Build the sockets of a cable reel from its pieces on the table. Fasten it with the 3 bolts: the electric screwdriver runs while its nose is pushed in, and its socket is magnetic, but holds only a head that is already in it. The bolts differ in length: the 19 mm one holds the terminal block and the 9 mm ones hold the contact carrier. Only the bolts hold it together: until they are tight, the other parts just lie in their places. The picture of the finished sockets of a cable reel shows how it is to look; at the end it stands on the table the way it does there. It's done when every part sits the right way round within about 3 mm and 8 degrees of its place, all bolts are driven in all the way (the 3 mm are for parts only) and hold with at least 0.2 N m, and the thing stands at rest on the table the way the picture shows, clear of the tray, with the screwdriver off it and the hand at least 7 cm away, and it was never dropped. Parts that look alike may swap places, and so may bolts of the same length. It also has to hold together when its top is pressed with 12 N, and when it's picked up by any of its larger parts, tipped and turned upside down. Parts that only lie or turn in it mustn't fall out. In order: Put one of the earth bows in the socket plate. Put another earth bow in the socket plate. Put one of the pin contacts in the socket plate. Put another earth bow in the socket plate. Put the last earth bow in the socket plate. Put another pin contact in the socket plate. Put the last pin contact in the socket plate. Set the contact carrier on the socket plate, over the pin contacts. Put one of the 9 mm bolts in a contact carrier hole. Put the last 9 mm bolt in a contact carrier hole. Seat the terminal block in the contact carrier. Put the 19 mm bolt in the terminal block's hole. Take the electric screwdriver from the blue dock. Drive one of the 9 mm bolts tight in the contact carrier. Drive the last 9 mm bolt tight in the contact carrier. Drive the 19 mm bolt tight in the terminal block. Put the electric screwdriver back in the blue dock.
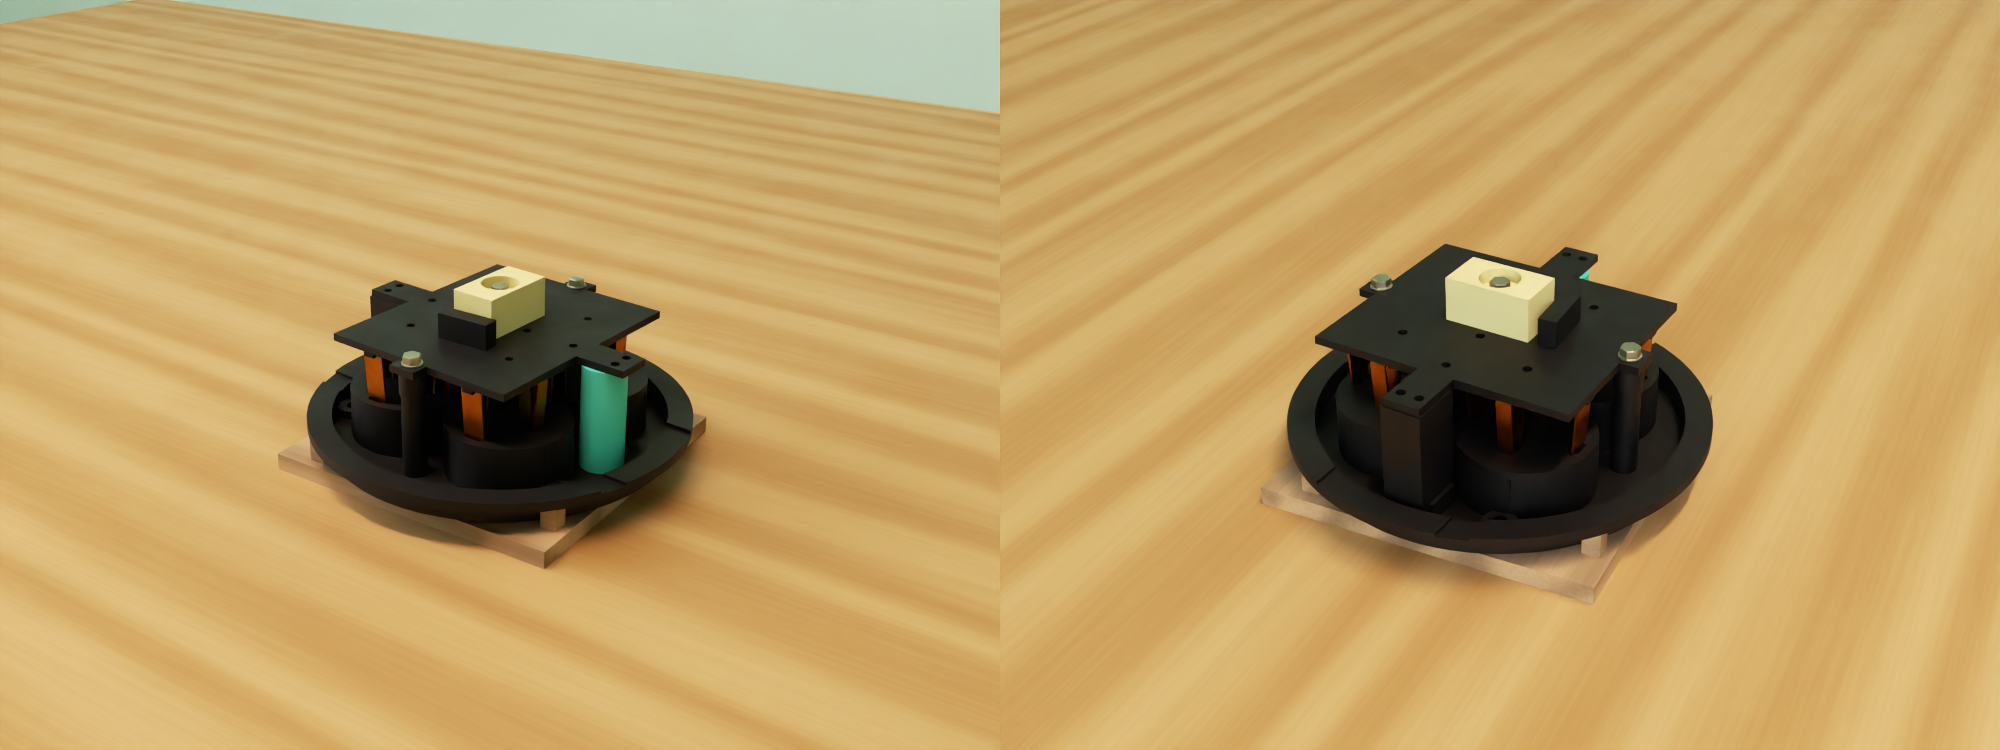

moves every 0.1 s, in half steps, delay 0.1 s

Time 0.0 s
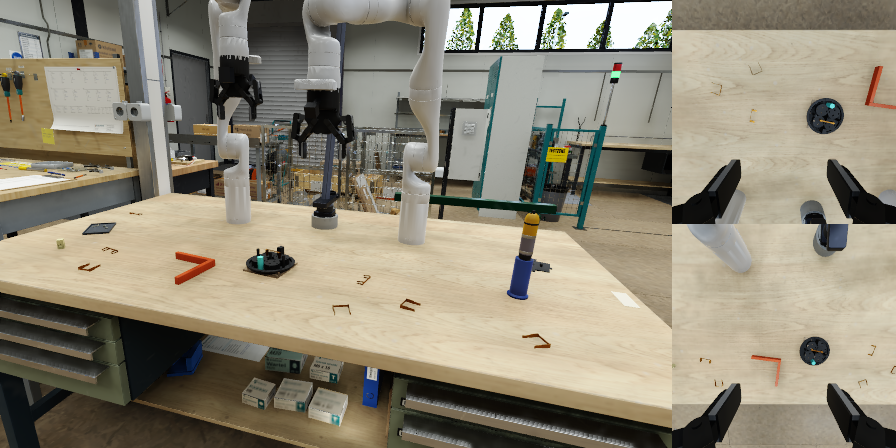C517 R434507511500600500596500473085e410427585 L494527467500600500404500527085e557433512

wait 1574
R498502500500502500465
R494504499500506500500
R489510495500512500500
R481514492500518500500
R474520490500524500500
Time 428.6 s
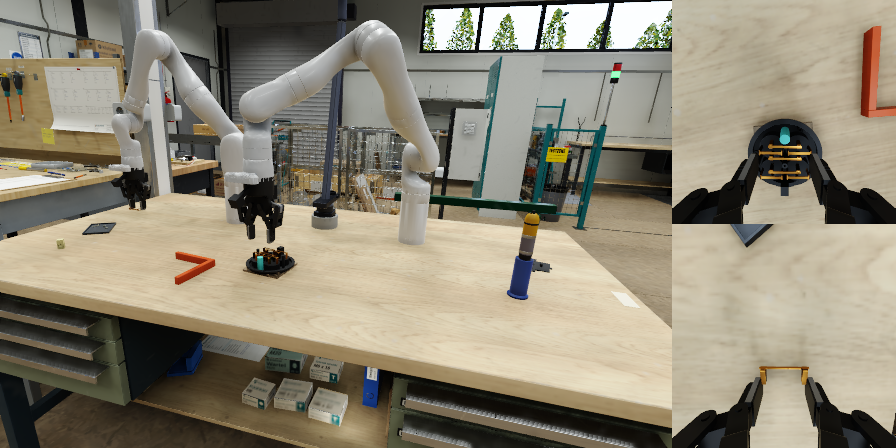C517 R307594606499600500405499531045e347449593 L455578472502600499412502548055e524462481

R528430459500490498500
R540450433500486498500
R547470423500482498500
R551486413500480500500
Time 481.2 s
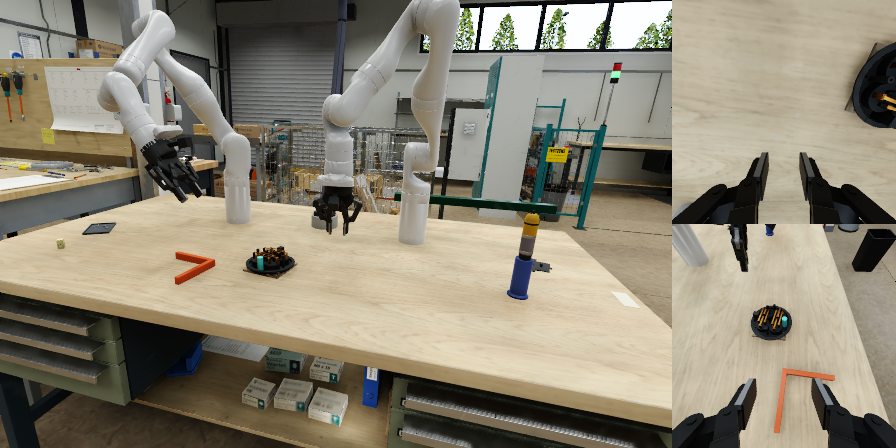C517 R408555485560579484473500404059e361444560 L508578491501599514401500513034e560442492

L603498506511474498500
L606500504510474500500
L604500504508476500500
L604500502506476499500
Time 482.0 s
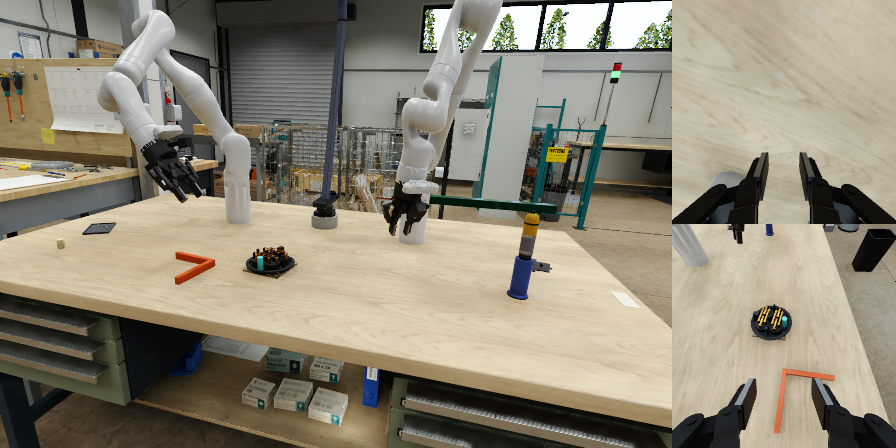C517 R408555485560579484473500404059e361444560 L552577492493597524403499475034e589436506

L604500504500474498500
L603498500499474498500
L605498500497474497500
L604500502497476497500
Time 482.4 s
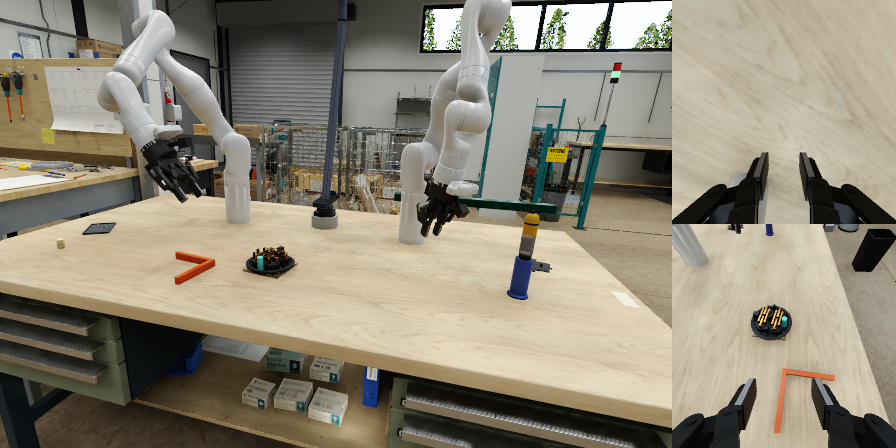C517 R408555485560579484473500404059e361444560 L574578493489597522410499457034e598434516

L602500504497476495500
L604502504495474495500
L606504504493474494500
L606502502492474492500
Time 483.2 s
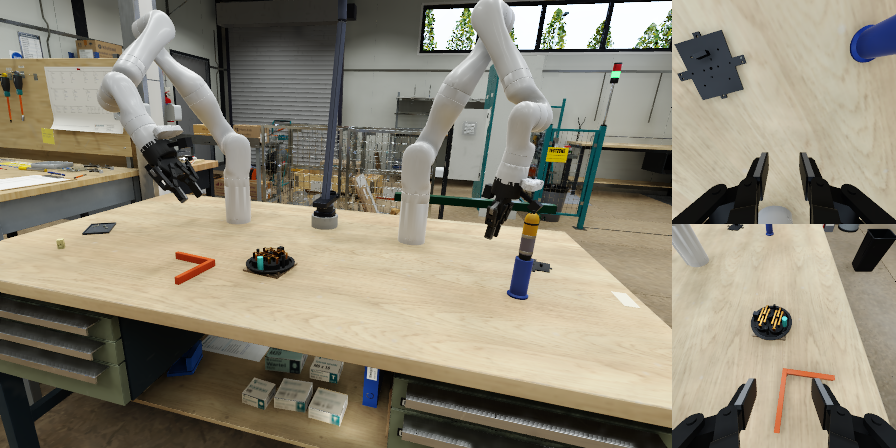C517 R408555485560579484473500404059e361444560 L618578493490599509431499427034e609435530

L605502500494476490500
L602498502494474490500
L600500501494474490500
L590516501494478490500
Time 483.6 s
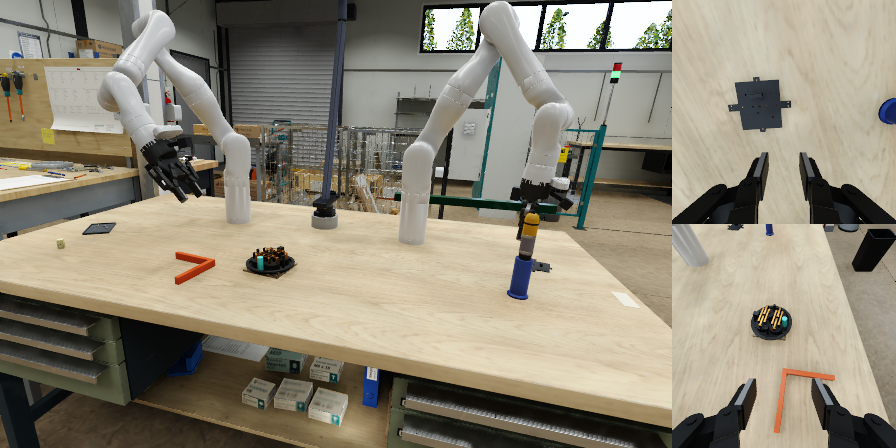C517 R408555485559579484473500404059e361444560 L639578494495600503446500416034e615437532

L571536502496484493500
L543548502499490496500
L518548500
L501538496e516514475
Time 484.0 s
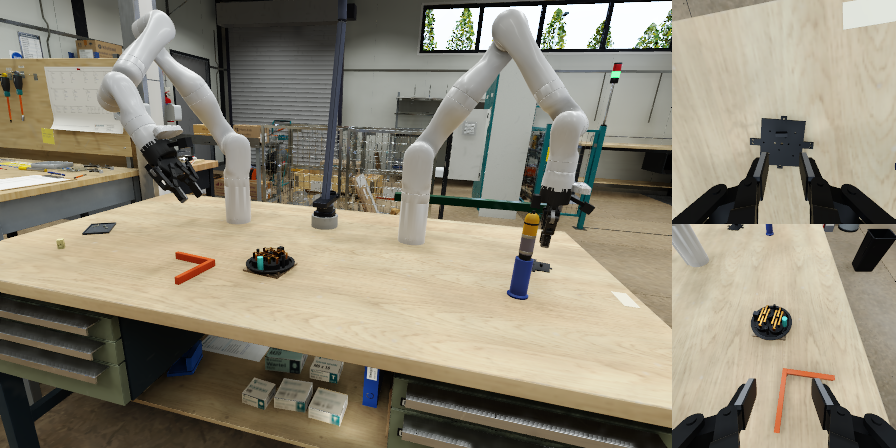C517 R408555485559579484473500404059e361444560 L655584494499600500457500410034e624442531

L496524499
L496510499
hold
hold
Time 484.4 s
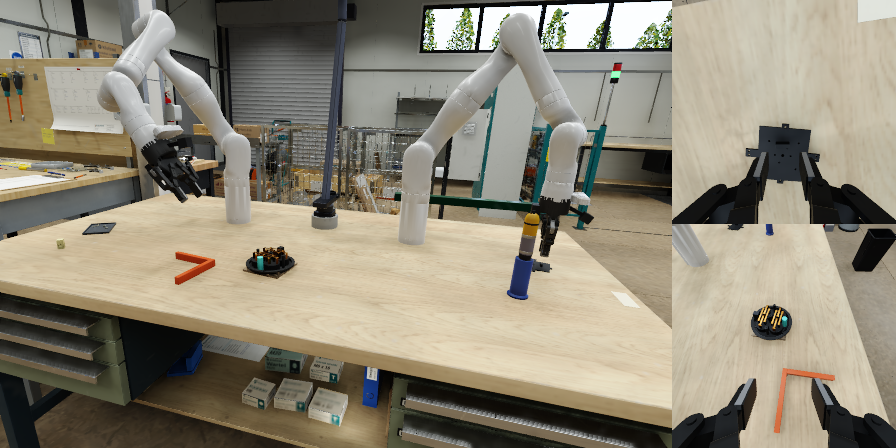C517 R408555485559579484473500404059e361444560 L655590494499600500457500410034e627445528

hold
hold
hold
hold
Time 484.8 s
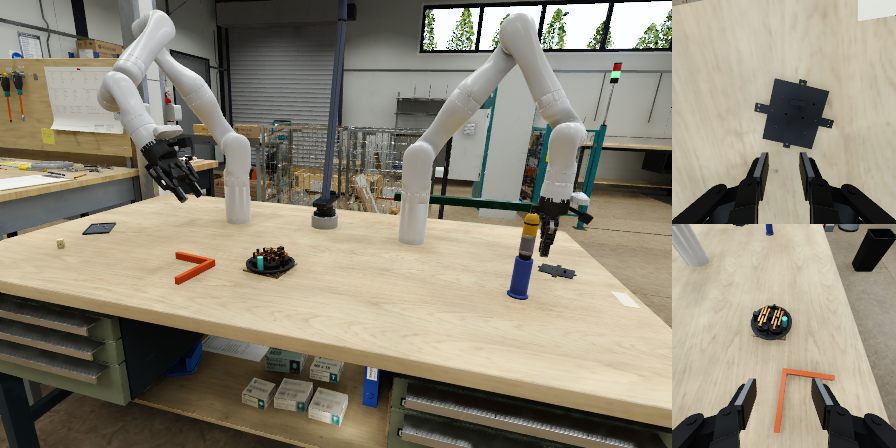C517 R408555485559579484473500404059e361444560 L655590494499600500457500410034e627445527

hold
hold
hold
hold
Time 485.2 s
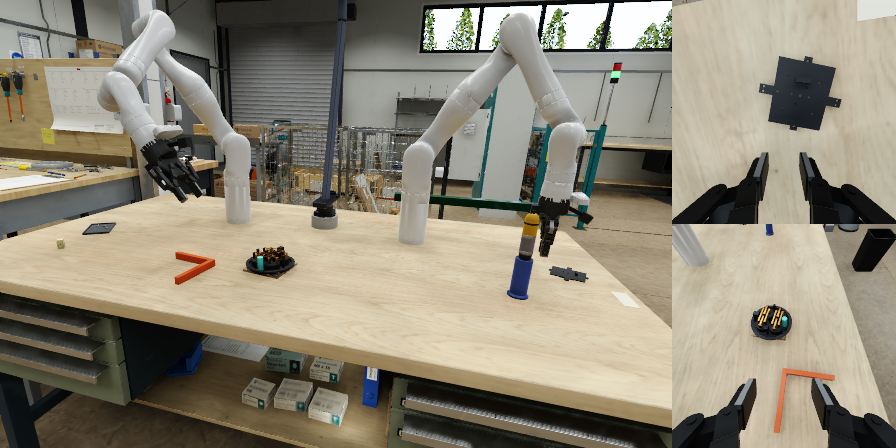C517 R408555485559579484473500404059e361444560 L655590494499600500457500410034e626445527

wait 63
L500498500
L500490500
L502478500
L505460497
L513452487500502500500
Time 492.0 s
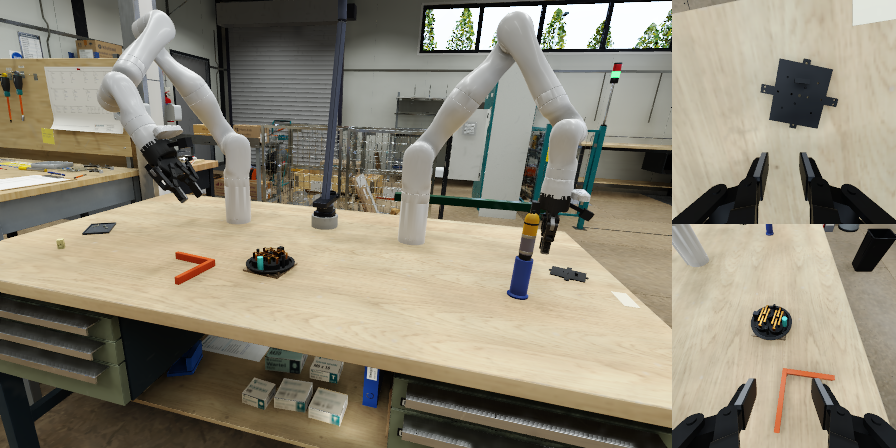C517 R408555485559579484473500404059e361444560 L655587494500600500457500410034e625443528

L534454467500506500500
L552470453500510500500
L562490445500512500500
L560510446500510500500
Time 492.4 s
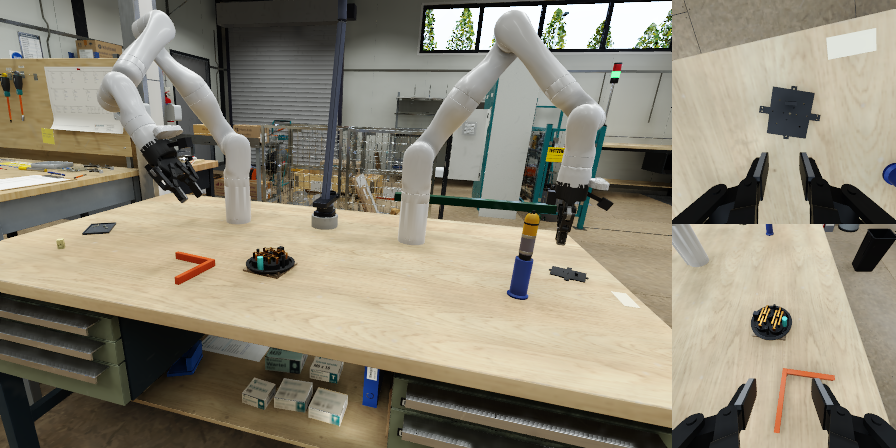C517 R408555485559579484473500404059e361444560 L663578487500600500453500412034e624442529

L547532458500508500500e558544483
L527546473
L512548491500502500500
L503538495
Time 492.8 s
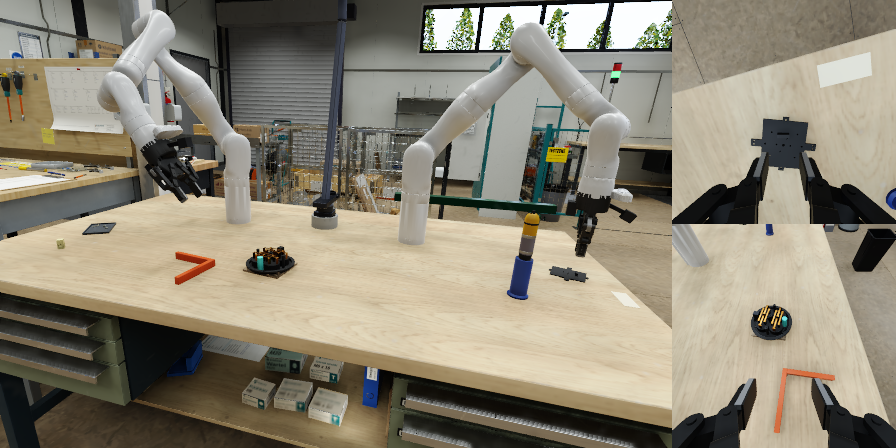C517 R408555485559579484473500404059e361444560 L671585479500600500449500414034e634451525

L500526500
L498514500
L500506502
hold
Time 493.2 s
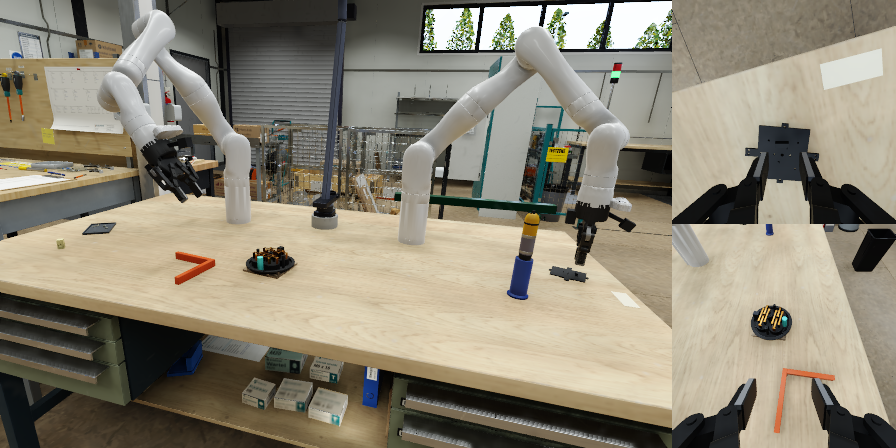C517 R408555485559579484473500404059e361444560 L671590479500600500448500414034e637454523

hold
hold
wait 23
L500506498
L502514499
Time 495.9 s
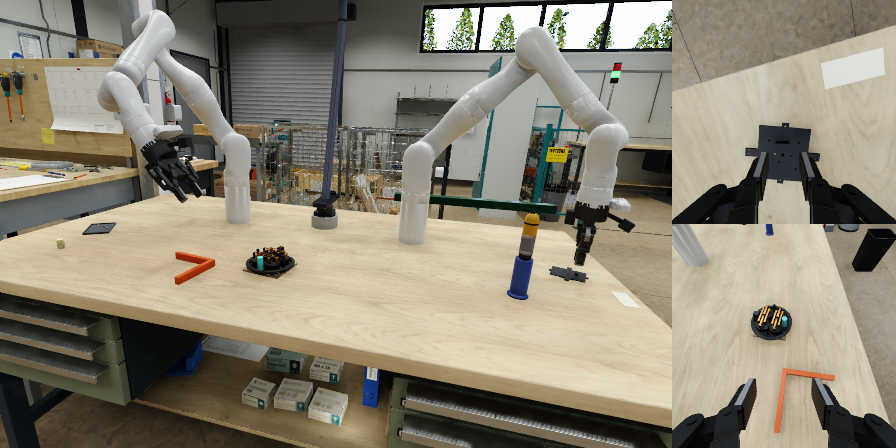C517 R408555485559579484473500404059e361444560 L671590479500600500448500414034e637454523

L502526500
L503532503
L500532500
L500524500
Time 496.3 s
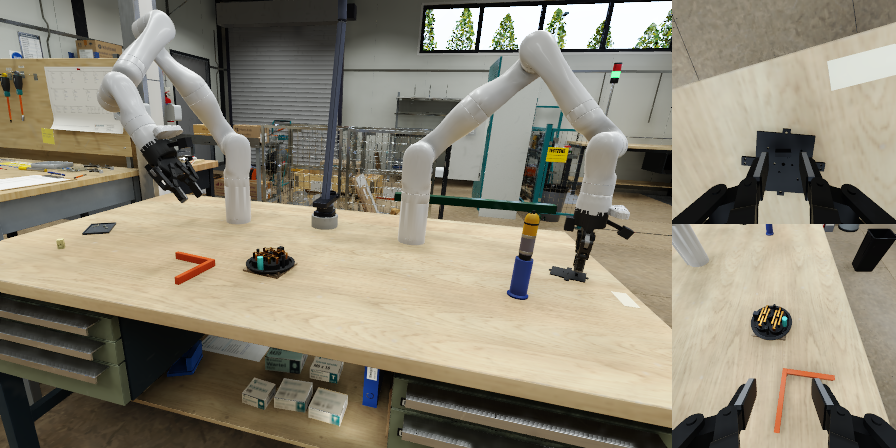C517 R408555485559579484473500404059e361444560 L672595479500600500448500414034e640456522

L500512500500500498500
L502506500
hold
L500500500500500500466
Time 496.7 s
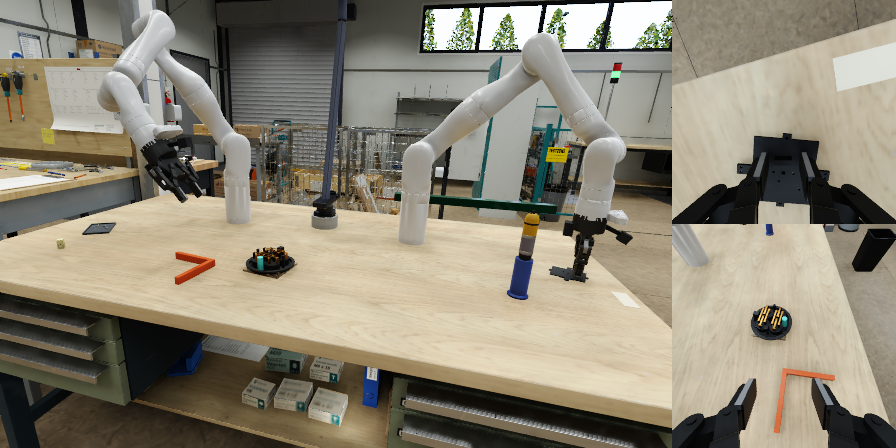C517 R408555485559579484473500404059e361444560 L672598479500600500448500414034e641458520

hold
hold
hold
hold
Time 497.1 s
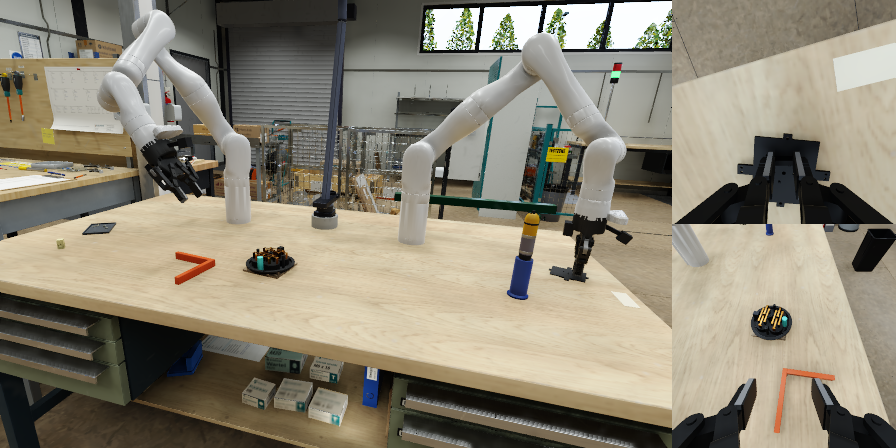C517 R408555485559579484473500404059e361444560 L672598479500600500448500414019e641458520

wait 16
R498500501500502500472 L500496500
R490502506501506502500 L500488500
R478504513501510504500 L498472500500498500500
R462508520503516507500 L492452500500496500500
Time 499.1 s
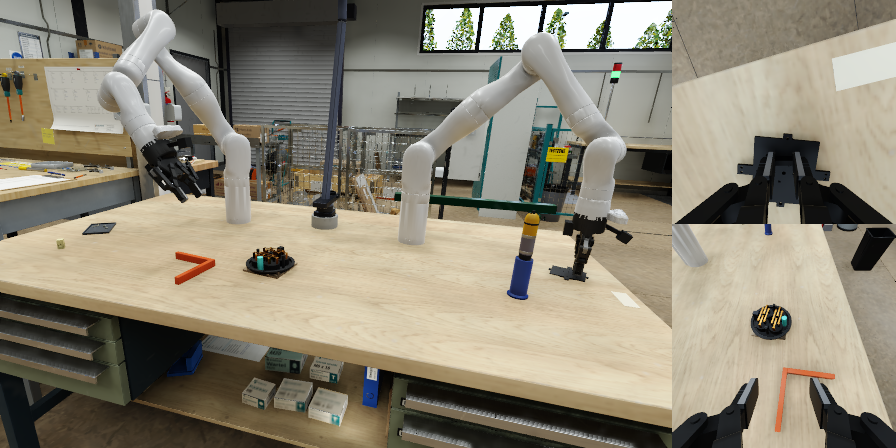C517 R408555485559579483472500404044e362444561 L672597479500600500448500414019e641457521

R446512530504524509500 L475444500500490500500
R433516540504530511500 L444456501500478500500
R425518548505534512500 L418474501501468502500
R425518548507536512500 L407484501502462500500
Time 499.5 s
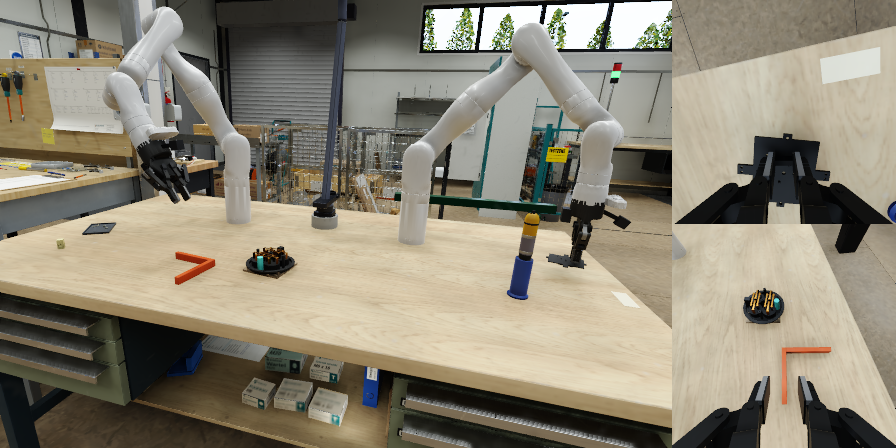C517 R397558491550583476457500410031e365439569 L666587479500600500456500410019e633450523

R425516548509536514500 L409490503500460500500
R423518550509536512500 L404492504500462500500
R421518549509536512500 L404490504500462500500
R423520550510536511500 L404488504500462500500
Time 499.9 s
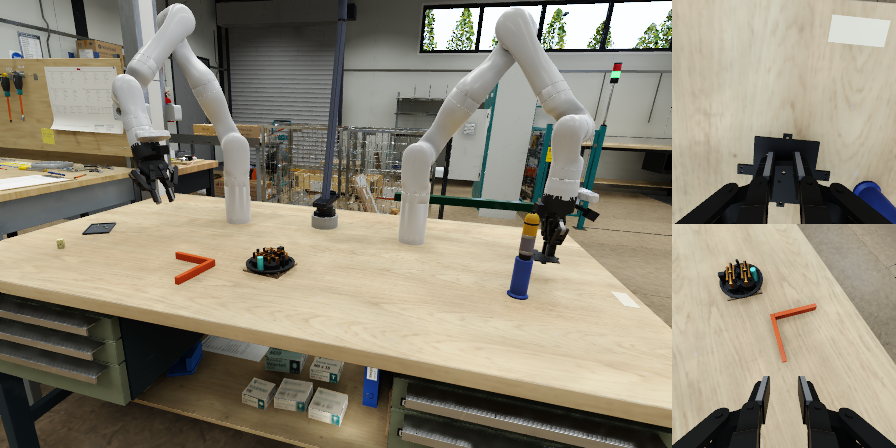C517 R381561501536588469435500424031e372435577 L647585480500600501483501402019e620442520

R423516548512534511500 L408490505500462502500
R420518553512534509500 L407492503500462502500
R420518551512536509500 L407494501500462502500
R422520551515536508500 L411492504500464500500
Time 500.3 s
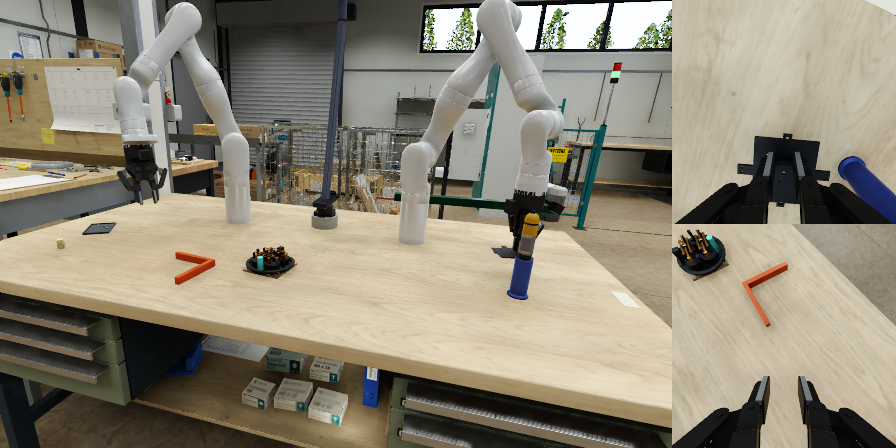C517 R365565512521593469418500443031e377433581 L627583481500600500511500401019e606437518

R425516546515534508500 L415492505500464500500e433482497
R431514541513530507500 L417492503500466500500
R435512538513530505500 L421494502500468500500
R439512539511528505500 L426496501500470502500
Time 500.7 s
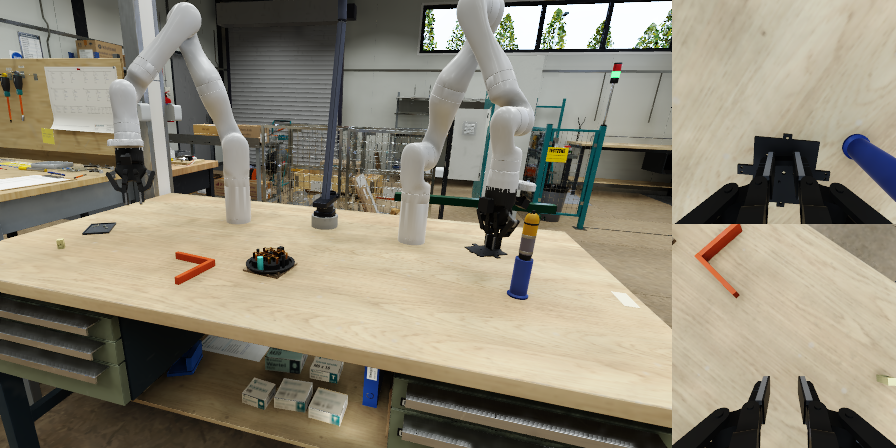C517 R349569522510596474406500465031e377433580 L609581482500600500537500407019e593433517

R441512542511528505500 L427494503500470502500
R443514542512528503500 L429494504500470502500
R442514538512526503500 L431494504500472500500
R444514536512524501500 L432496502500472500500
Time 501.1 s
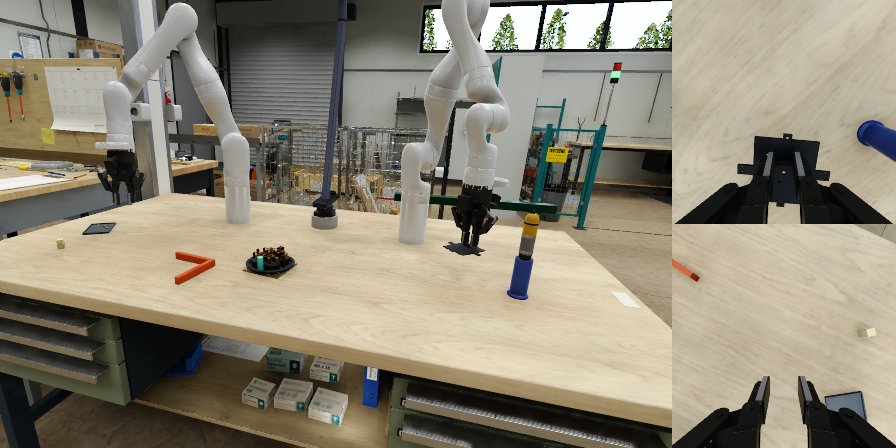C517 R337572531503598480401500486031e375434578 L593580482500600500556500417019e583431518

R447514535512526501500 L432496502500472500500
R445514534512526501500 L434498501500472502500
R445514534510524500500 L434498501500474502500
R444514536510524500500 L434496501500474502500
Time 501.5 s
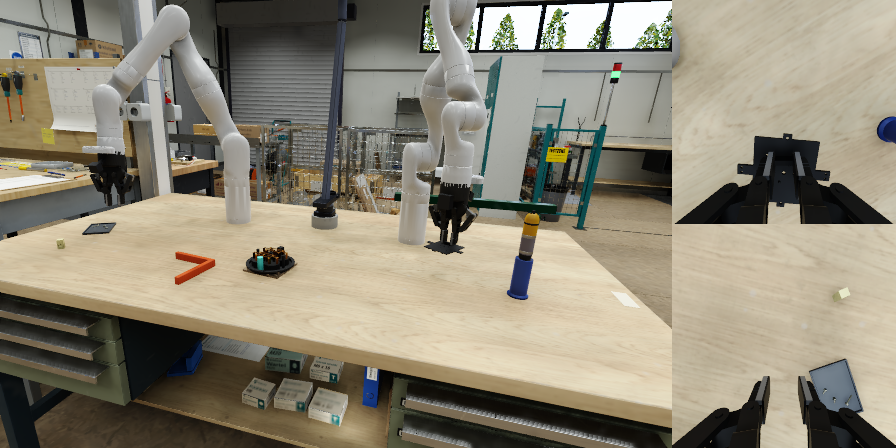C517 R325574538500599488400500504031e370436574 L579580483500600500572500431019e576430519

R447512535510524500500 L436494501500474500500
R451514534511524498500 L438494502500474500500e459498507
R456522531511522498500 L434494501500474502500e451500507
R461534526509518498500 L430494502500472502500
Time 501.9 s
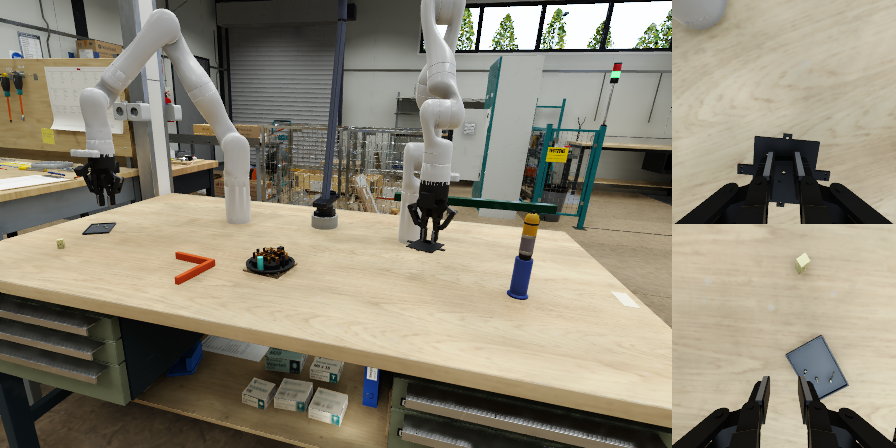C517 R314577545499600495402500522031e364440571 L566579483500600500584500446019e569429520

R468544521506514499500 L425494503500470500500e450500513
R478544515504510501500 L423492502500470500500e443502513
R490542506 L421492502500468500500e442504517
R498532501 L419492502500468500500e441506517
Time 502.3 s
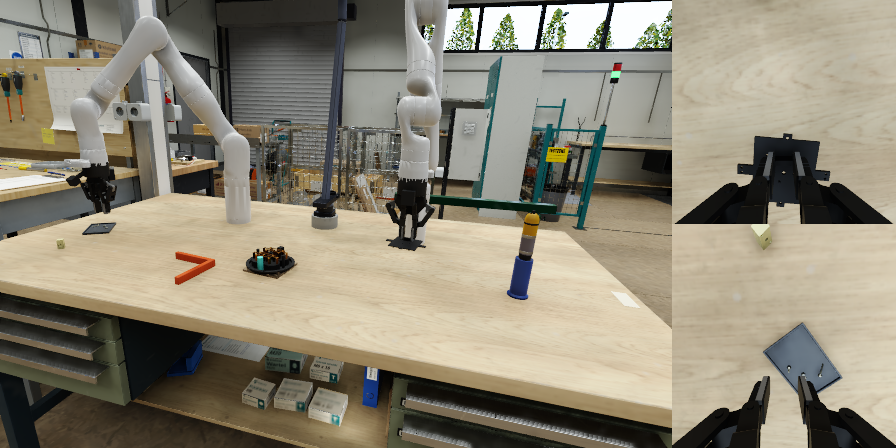C517 R307585550500600500405500532031e356446567 L551577484500600500594500465019e558430523

R502524500500500500500 L419496502500466500500e437508516
R500512500 L418496501500466502500e434510519
L419496503500468500500
L421492504500470500500
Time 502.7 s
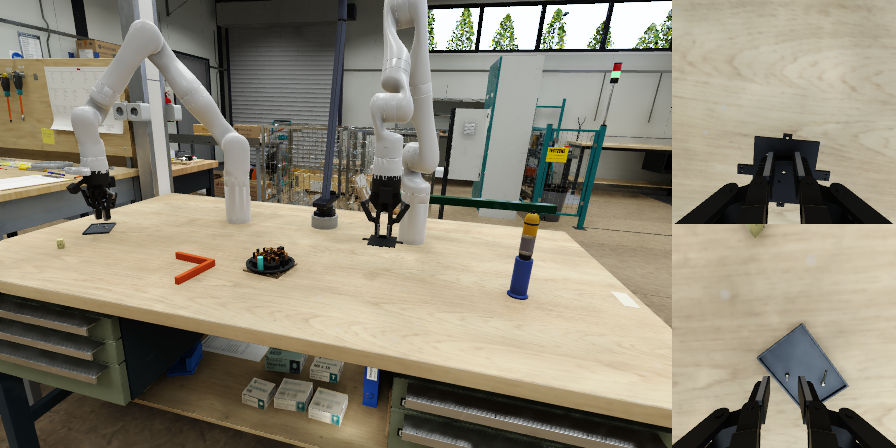C517 R307591550500600500406500533031e352448565 L534576484500600500599500490019e545431527

L419492503500468500500
L417492503500466502500
L415494505501466502500
L415492505501466502500
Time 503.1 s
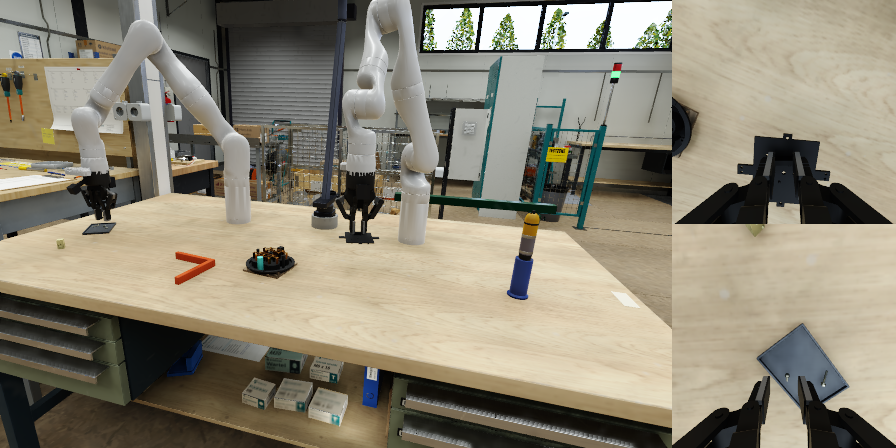C517 R307591550500600500406500533031e352448565 L517574485500600500599500514019e536433530

L411494504500464500500e442522521
L409494501500462500500
L407494503500462500500
L405490502500462500500
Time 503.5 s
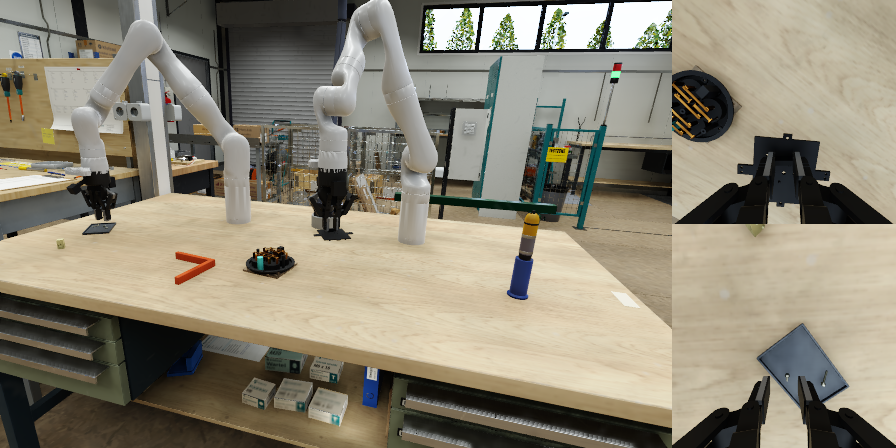C517 R307591550500600500406500533031e352448565 L498573485500600500592500539019e524438534

L404492504500462500500
L407492503500462502500
L407492503501462502500
L405492502502462500500
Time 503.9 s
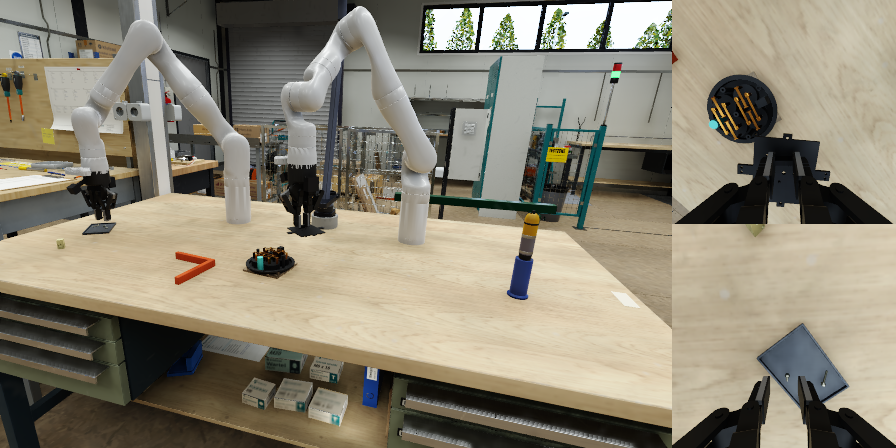C517 R307591550500600500406500533031e352448565 L478571486500600499577500563019e513444539

L405492502500462500500
L409494503500462500500e441548517
L413496504500464502500
L421504502500466500500
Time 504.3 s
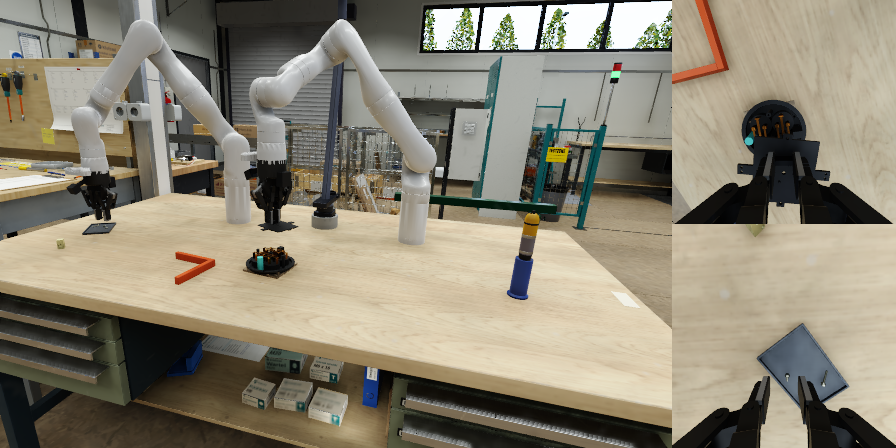C517 R307591550500600500405500533031e352448565 L458569487500600500557500582019e501453542

L438516500502476500500
L466534498502486500500
L486538497
L494526499500498502500
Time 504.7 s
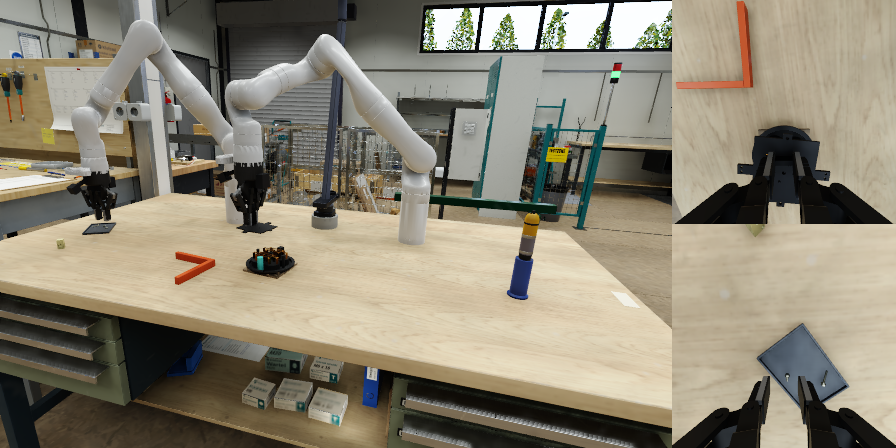C517 R307591550500600500405500533031e352448565 L446572487501600500541500591019e492462542

L499514498
hold
hold
hold
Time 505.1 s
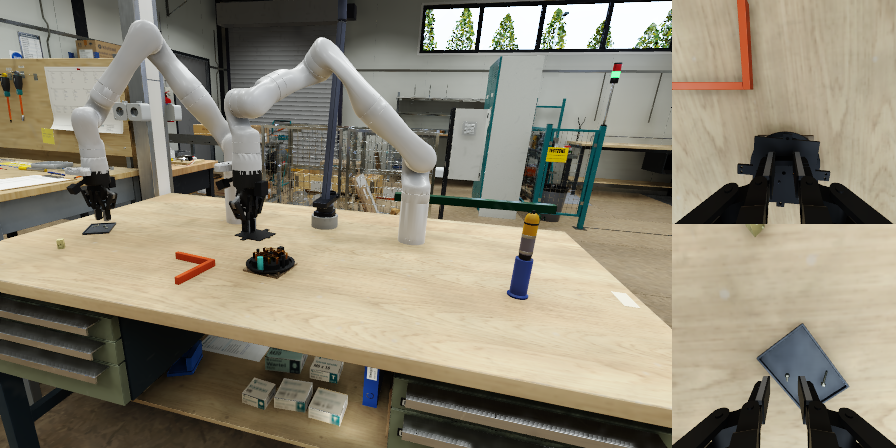C517 R307591550500600500406500533031e352448565 L445576487500600500540500592019e490463542

hold
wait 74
L504502499
L511506498
L522510493
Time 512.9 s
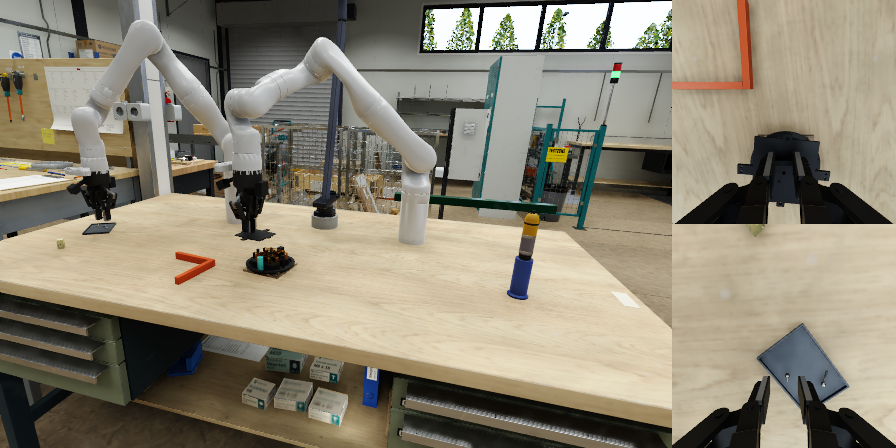C517 R307591550500600500406500533031e352448565 L445576487500600500540500592019e491463542

L532516487
L539520484500498500500
L538520486
L529520490
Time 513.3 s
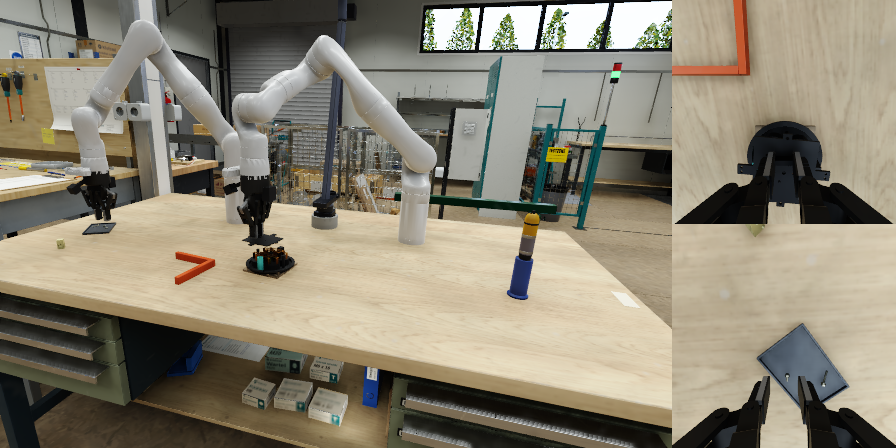C517 R307591550500600500406500533031e352448565 L451580484500600500539500592019e492462540

L515524495
L506522499
L504518499
L500510498
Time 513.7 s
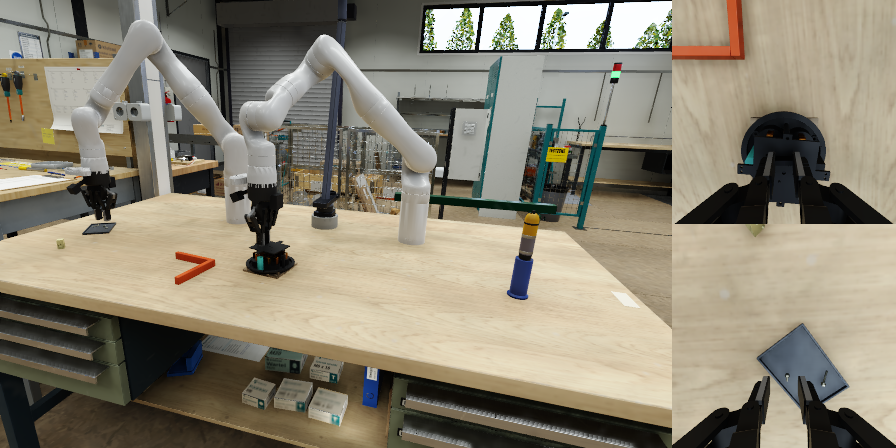C517 R307591550500600500406500533031e352448565 L455584483500600500539500592019e492462539

L500506498
hold
L500500500
hold
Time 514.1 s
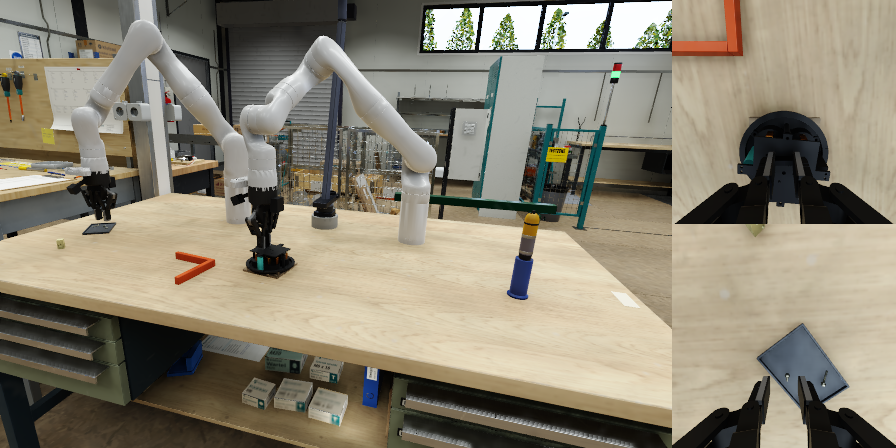C517 R307591550500600500406500533031e352448565 L455586483500600500539500592019e491463538

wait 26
L500502500
L500504498
L500506498
L500506500
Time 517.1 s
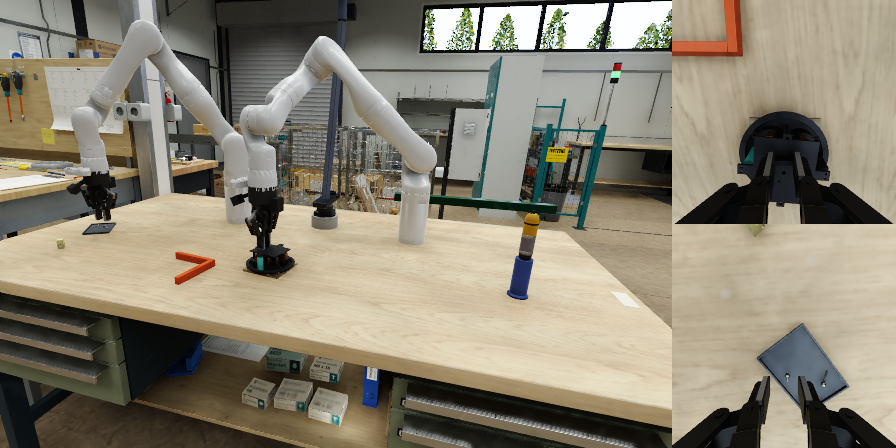C517 R307591550500600500406500533031e352448565 L455586483500600500539500592019e491463538

L500504500
L500504502
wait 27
L500502500
L500498500
L500496500
hold
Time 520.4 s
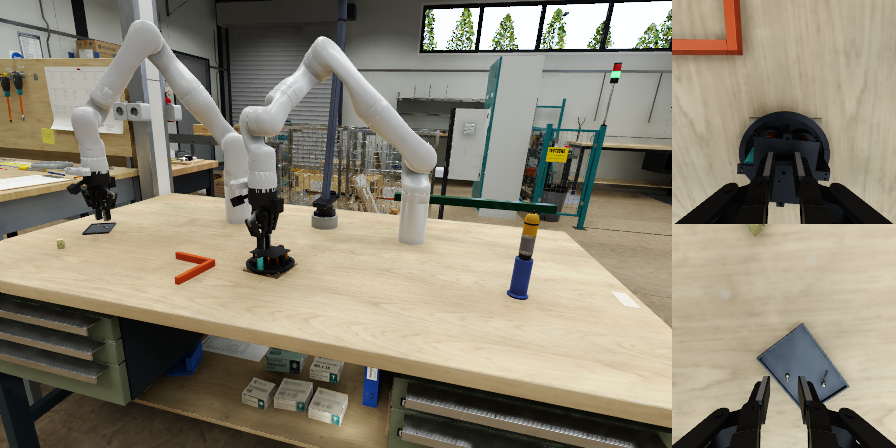C517 R307591550500600500406500533031e352448565 L455586483500600500539500592019e491463538

L500496500
hold
hold
hold
hold
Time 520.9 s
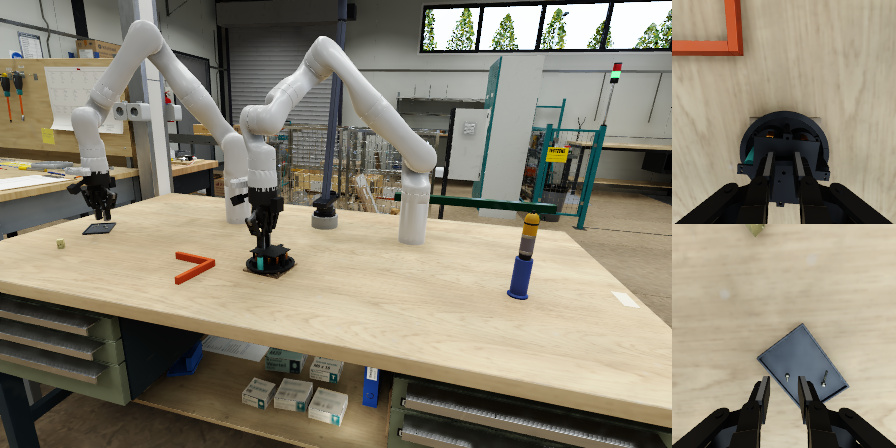C517 R307591550500600500406500533031e352448565 L455586483500600500539500592019e491463538

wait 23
L500500502
hold
L500502502
L500504502
L500506500
L500506500
